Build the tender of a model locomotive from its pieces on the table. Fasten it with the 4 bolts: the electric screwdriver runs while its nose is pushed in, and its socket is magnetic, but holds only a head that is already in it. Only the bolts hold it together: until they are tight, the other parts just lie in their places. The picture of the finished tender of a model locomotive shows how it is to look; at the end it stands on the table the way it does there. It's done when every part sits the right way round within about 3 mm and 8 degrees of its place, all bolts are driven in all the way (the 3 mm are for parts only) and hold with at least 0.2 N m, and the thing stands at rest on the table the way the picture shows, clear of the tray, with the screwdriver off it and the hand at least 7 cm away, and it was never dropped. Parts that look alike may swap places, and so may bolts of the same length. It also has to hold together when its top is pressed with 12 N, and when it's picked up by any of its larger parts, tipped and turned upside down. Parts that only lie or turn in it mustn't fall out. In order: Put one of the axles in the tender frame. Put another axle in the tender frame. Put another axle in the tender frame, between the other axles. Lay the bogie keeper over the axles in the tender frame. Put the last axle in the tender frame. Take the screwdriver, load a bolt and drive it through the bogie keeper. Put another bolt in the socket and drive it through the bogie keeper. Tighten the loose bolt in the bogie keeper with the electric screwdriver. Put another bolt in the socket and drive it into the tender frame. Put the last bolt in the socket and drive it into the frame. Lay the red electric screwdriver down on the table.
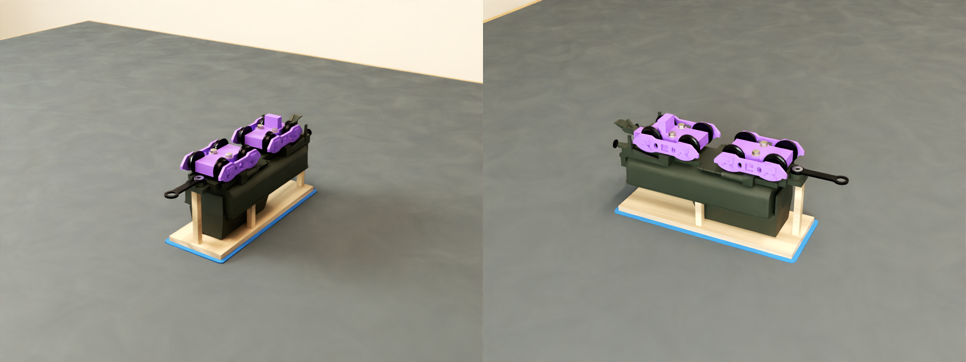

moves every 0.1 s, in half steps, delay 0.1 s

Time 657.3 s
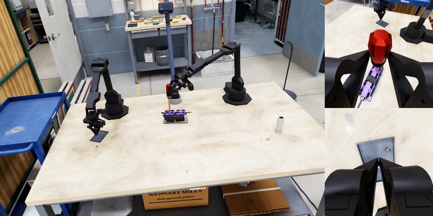C531 R373735583496600504406495533002 L492683621420553472464495593030

R576488510512396536500 L508372537496508514500
R580494511515388539500 L509358556495512512500
R579496507514386542500 L514350573495516512500
R580494502512384544500 L519352582494520510500
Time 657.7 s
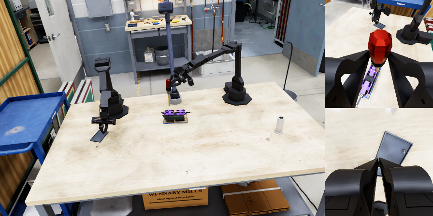C531 R383735584477597504404478483002 L492675625419554475468494594030

R582492498511384545500 L524362585494522510500
R588486496509384547500 L526382578494520510500
R596480494507384548500 L527408565496516509500
R602474494503386549500 L524432547
